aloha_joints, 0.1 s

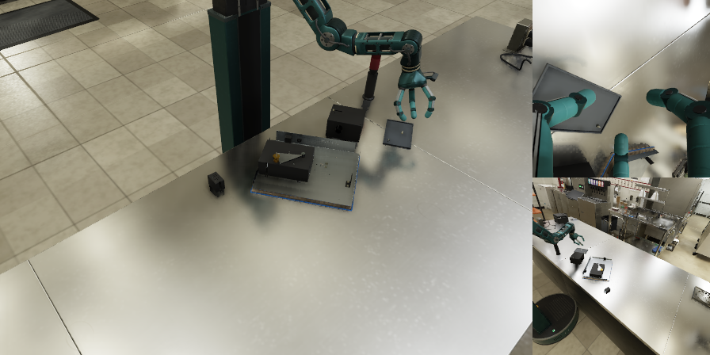R joints -22 33 70 10 -91 72, 617 163 92, 53 -29 -80, 43 -72 55, 69, tips 0 -43 153, 37 21 153, -37 21 153. Torso joints 682. Base. Camera 1154 -1002 932, -54 48 -69, 67 74 0
[-0.384, 0.582, 1.213, 0.172, -1.581, 1.255, 0.47, 0.000, -0.043, 0.153, 0.037, 0.021, 0.153, -0.037, 0.021, 0.153, 0.682, 0.000, 0.000, 0.000]

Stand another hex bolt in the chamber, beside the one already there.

[-0.390, 0.571, 1.237, 0.108, -1.677, 0.992, 0.40, 0.000, -0.038, 0.153, 0.033, 0.018, 0.153, -0.033, 0.018, 0.153, 0.682, 0.000, 0.000, 0.000]
